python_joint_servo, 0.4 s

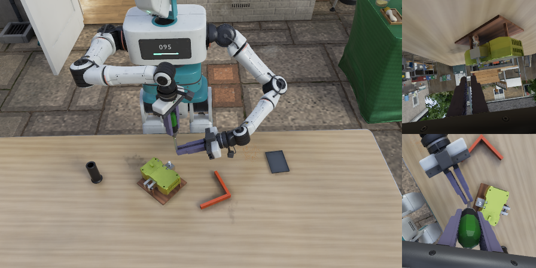R joints 100 7 -84 85 -80 98 21, 430 31 259, -1 1 -100, 84 -54 -2, 32. L joints 29 47 -47 97 -55 52 -82, 429 46 126, 3 -96 -27, 100 4 0, 9. Torso joints 352. Base. Camera 1278 155 1173, -67 -2 -75, 1 100 -3
right.servo_j([1.740, 0.122, -1.459, 1.478, -1.404, 1.711, 0.372])
right.gripper.move(0.032)
left.servo_j([0.508, 0.821, -0.828, 1.698, -0.957, 0.909, -1.435])
left.gripper.move(0.009)
torso.move(0.352)
base.move(0.000, 0.000, 0.000)

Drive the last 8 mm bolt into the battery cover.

right.servo_j([1.739, 0.184, -1.463, 1.482, -1.412, 1.728, 0.313])
right.gripper.move(0.000)
left.servo_j([0.600, 1.007, -0.827, 1.820, -1.013, 0.971, -1.262])
left.gripper.move(0.044)
